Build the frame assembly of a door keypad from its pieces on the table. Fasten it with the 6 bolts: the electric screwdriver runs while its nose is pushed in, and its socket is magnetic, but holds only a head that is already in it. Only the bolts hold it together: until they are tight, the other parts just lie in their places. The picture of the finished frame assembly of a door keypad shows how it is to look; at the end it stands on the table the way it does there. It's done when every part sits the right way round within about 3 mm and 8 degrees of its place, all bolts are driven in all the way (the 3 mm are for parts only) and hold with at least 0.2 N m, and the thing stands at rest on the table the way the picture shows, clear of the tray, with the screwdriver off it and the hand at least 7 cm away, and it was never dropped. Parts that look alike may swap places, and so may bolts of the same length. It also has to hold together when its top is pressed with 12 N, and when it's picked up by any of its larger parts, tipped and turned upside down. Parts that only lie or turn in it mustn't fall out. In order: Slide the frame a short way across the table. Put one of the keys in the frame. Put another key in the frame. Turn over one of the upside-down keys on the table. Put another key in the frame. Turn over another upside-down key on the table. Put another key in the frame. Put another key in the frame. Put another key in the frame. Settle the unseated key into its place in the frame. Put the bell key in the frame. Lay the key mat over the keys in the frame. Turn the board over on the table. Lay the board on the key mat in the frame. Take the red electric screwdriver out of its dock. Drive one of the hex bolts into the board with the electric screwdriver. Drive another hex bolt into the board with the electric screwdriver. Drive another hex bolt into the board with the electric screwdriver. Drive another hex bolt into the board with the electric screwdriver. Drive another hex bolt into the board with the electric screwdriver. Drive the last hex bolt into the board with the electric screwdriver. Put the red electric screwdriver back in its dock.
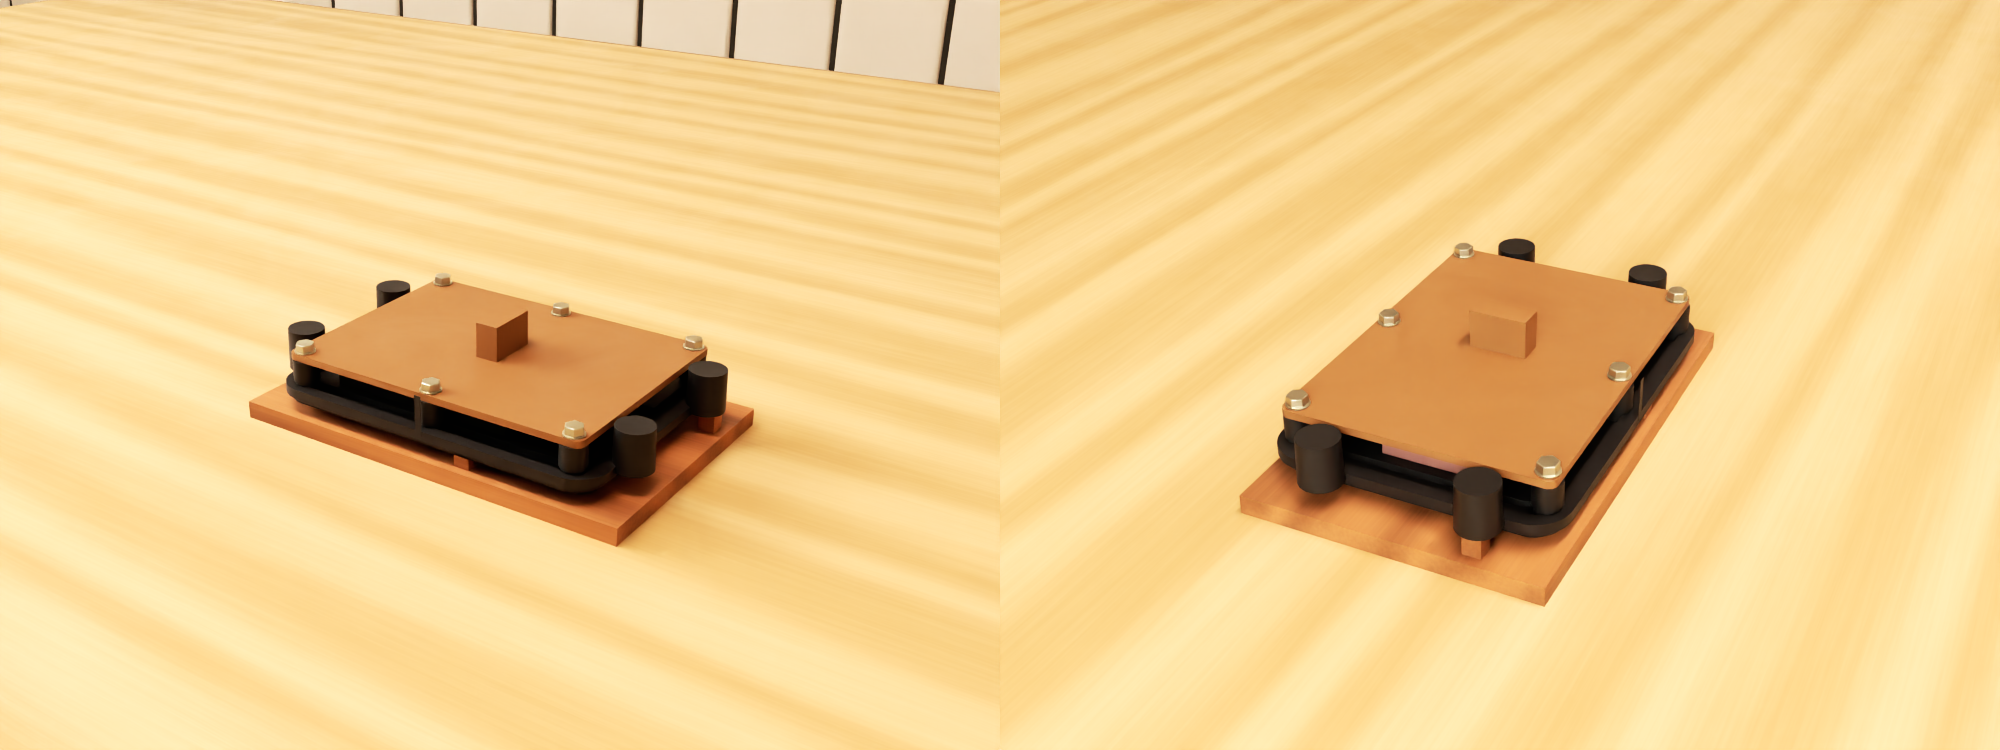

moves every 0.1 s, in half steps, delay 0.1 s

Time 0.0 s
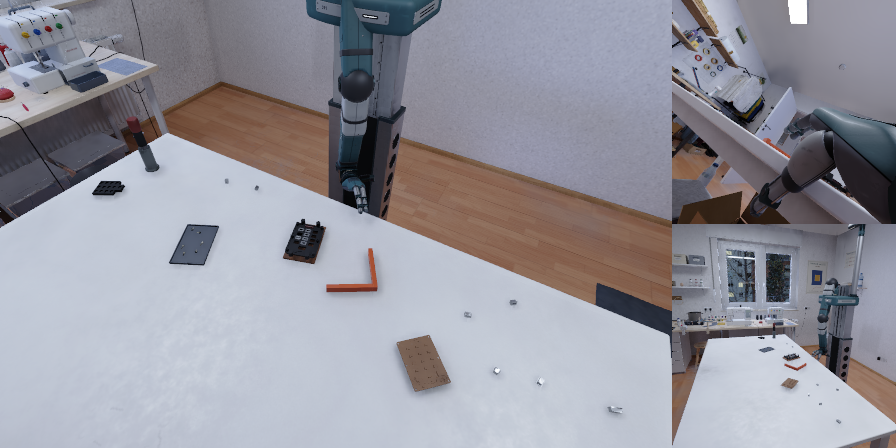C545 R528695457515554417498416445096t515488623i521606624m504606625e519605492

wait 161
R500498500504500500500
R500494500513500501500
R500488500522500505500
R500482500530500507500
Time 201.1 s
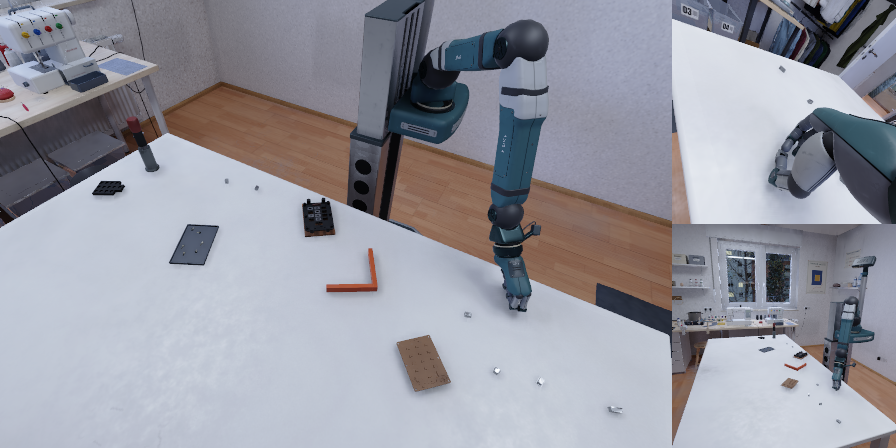C545 R618693376514599500503500400002t518534606i518558608m506543574e598562441

Rt500499499i500499499
Rt500500499m500500498
Rt500501499i500497499m500500497
Ri500497499m500500497
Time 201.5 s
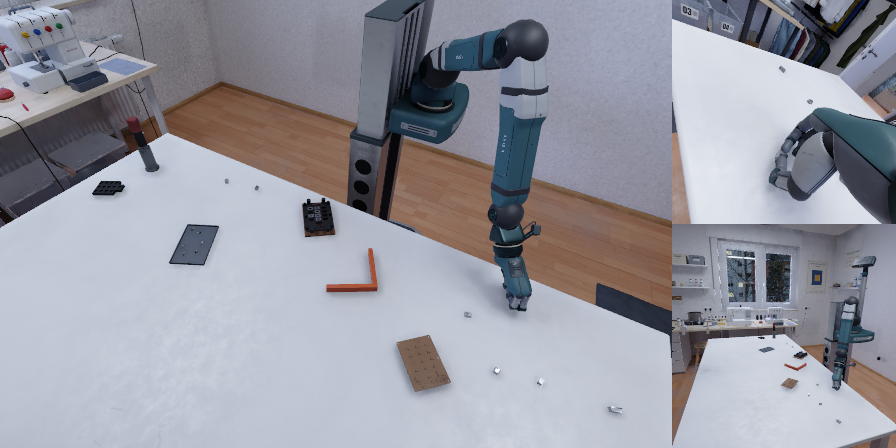C545 R618693375514599500503500400001t518534606i519557608m507543573e598562441

Rm500500497
Rt500502499m500500497
hold
hold
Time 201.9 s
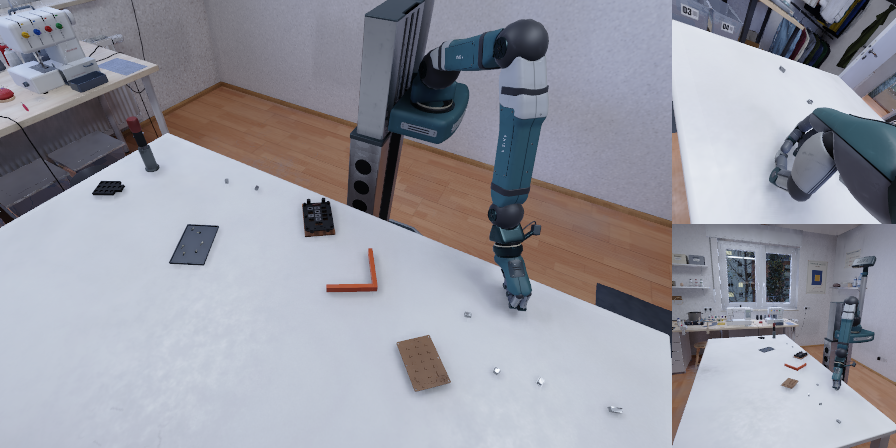C545 R618693375514599500503500400001t518534606i519556608m507543569e598562441

hold
hold
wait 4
R498488501
R498472501
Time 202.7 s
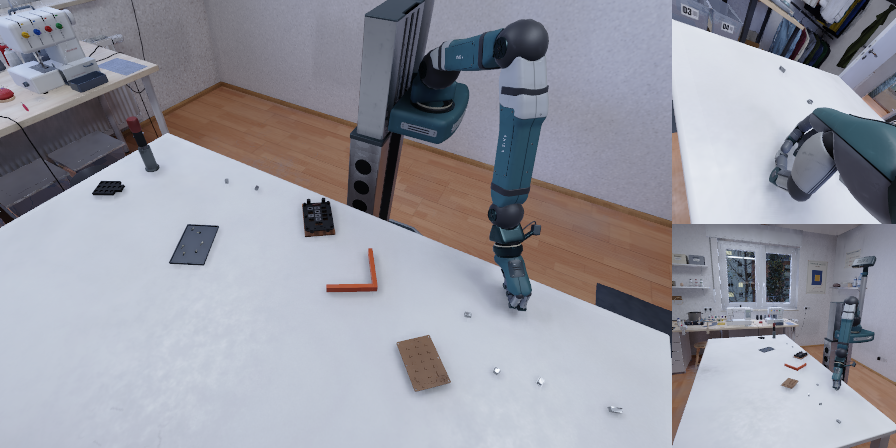C545 R618693376514599500503500400001t518534606i519556608m507543569e598562441

R499470503502494506500
R501482504504486511500
R502492506507482514500
R500496506508478516500
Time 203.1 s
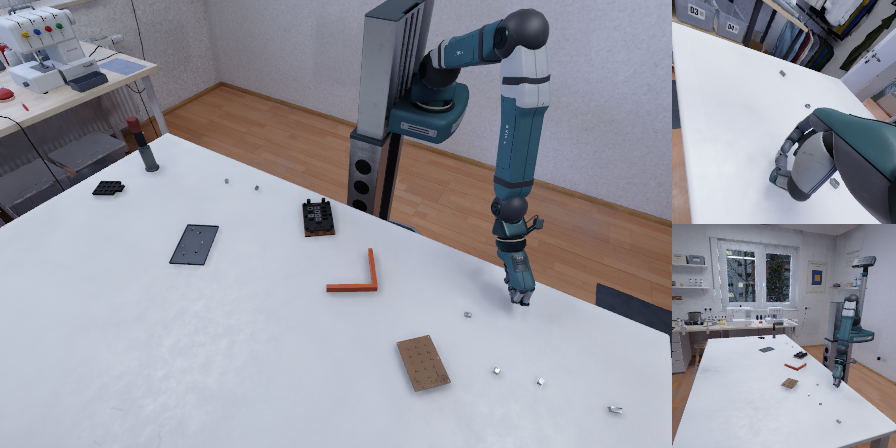C545 R617688376510600502508502400000t518534606i519556608m507543569e597558444

R498496507509474518500
R499498509509472518500
R499498509509472518500
R499496509509472518500
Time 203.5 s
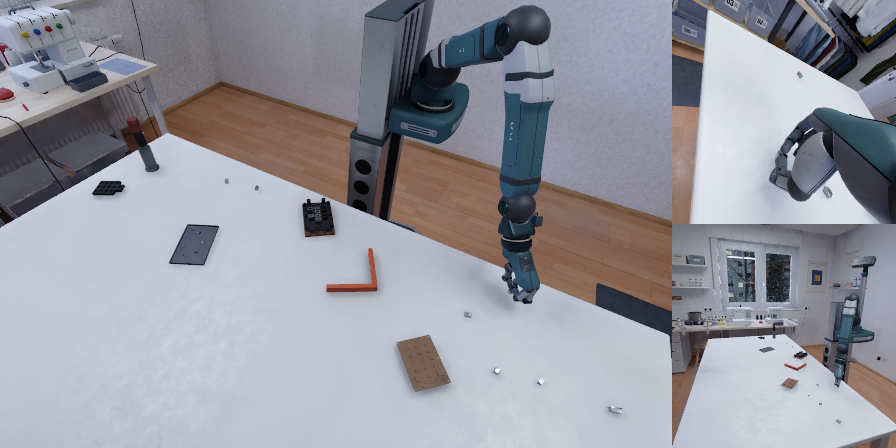C545 R616688378495599509526510404000t518534606i519556608m507543569e598557445

R500496511511470517500
R500498511511470517500
R499498509510470516500
R499498509510470516500
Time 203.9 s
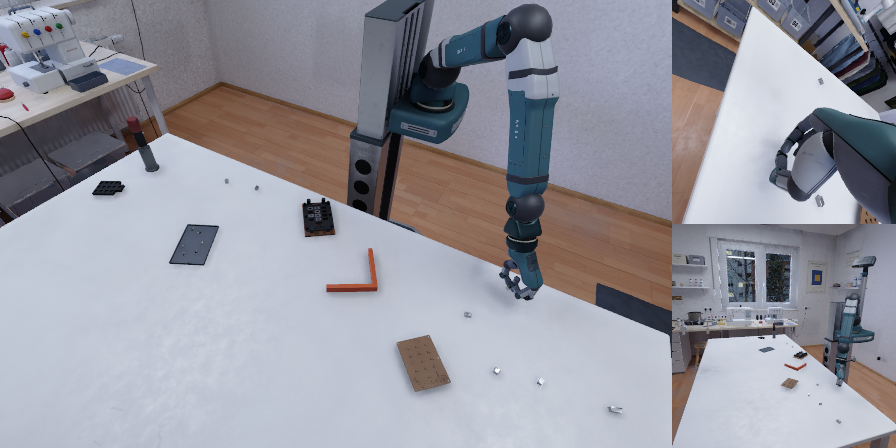C545 R616687380479597513545521413000t518534606i519556608m507543569e599557445

R499498509509468514500
R500498511509468514500
R500498511511470513500
R500498511511468513500
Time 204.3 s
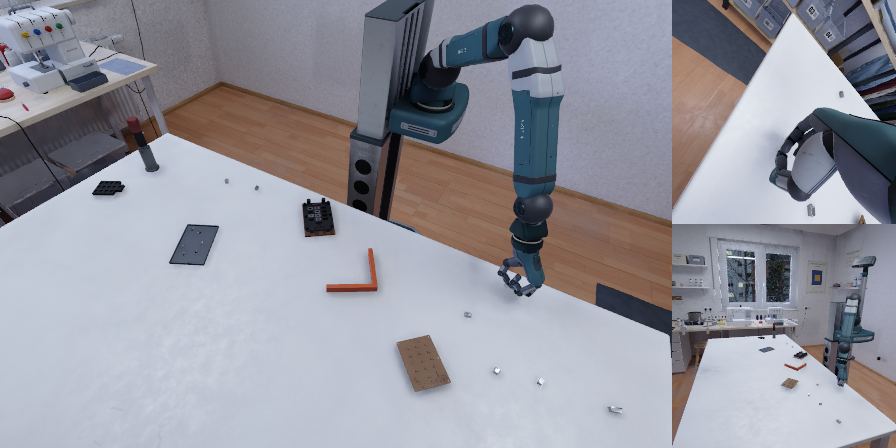C545 R615687383465593513561533428000t518534606i519556608m507543569e600557445

R498498511510468511500
R498496511510468511500
R500496511510468511500
R500498511510468511500
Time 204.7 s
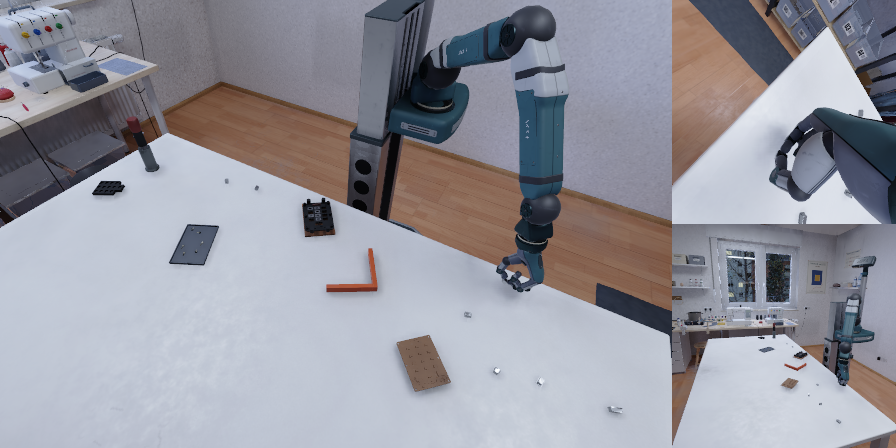C545 R614686385454588510572544447000t518534606i519556608m507543569e601557445

R498498511512468509500
R498498511512468509500
R498498511512468509500
R498498511511468507500
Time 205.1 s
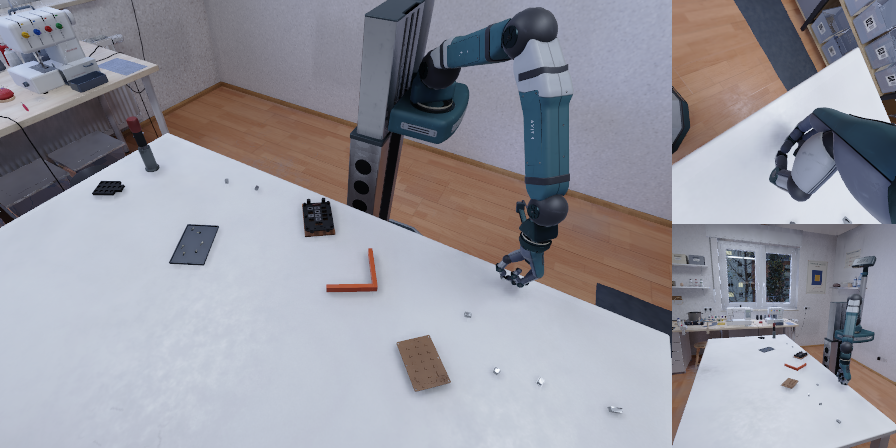C545 R613685387446584504579553470000t518534606i519556608m507543569e602558445

R500498511511468507500
R498498511513466506500
R498498511513466506500
R498498511512468504500
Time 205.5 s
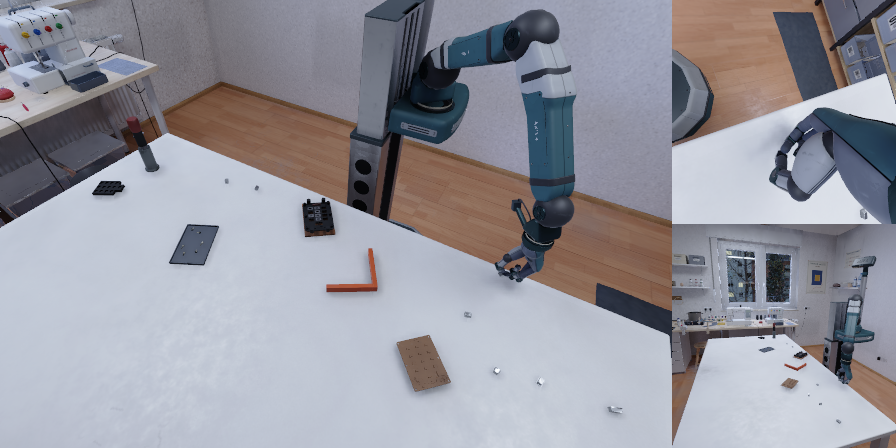C545 R613685389441581497581559496000t518534606i519556608m507543569e603559445

R498496511514468503500
R498496511514466503500
R498498511513466502500
R498498511513468502500
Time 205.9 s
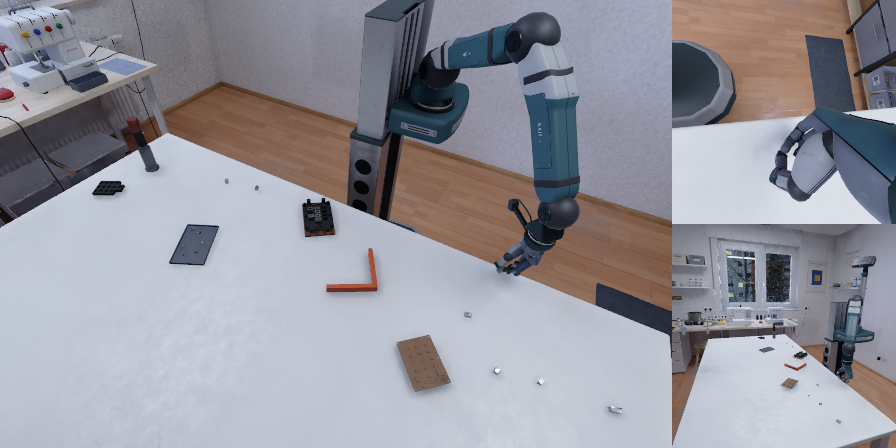C545 R612684392440580490577560522000t518534606i519556608m507543569e604560444

R498498511513468502500
R497498510515468499500
R498498511515468499500
R498498513515468499500
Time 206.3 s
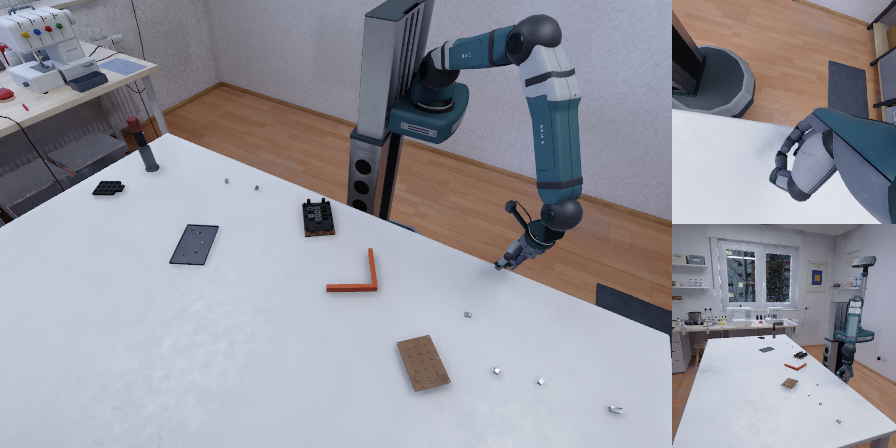C545 R612684394443581483568557546000t518534606i519556608m507543569e605561444

R498496513515468499500
R498496511516468496500
R498498511516468496500
R498498511516470496500
